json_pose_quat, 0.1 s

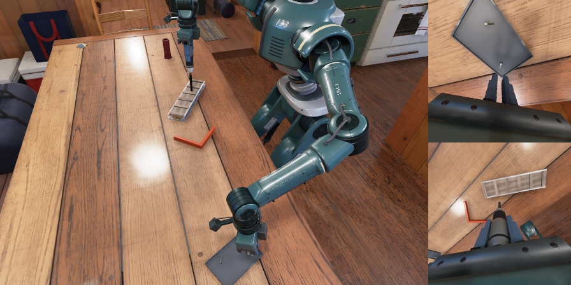R 407 -133 285, 0 0 -100, -48 -88 0, 30. L 382 588 55, -21 10 -97, -50 -86 1, 11. Base. Camera 584 914 822, -18 -70 -69, -97 26 0
{"right": {"position": [0.407, -0.133, 0.285], "rotation": [0.002, 0.970, -0.245, 0.000], "gripper": 0.030}, "left": {"position": [0.382, 0.588, 0.055], "rotation": [0.024, -0.959, 0.259, 0.113], "gripper": 0.011}, "base": [0.000, 0.000, 0.000]}

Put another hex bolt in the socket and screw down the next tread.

{"right": {"position": [0.407, -0.133, 0.286], "gripper": 0.000}, "left": {"position": [0.382, 0.588, 0.031], "rotation": [0.029, -0.959, 0.258, 0.115]}}
